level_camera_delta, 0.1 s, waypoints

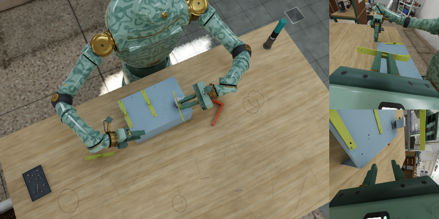R -113 1198 281, 82 51 25, 47 -86 19, 41. L 74 1115 396, -89 34 -29, -27 11 96, 17. Base. Camera 1384, 0 95 32, 100 0 0

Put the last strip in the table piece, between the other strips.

R432539477493504538499 L474521521518496467483 B500500500
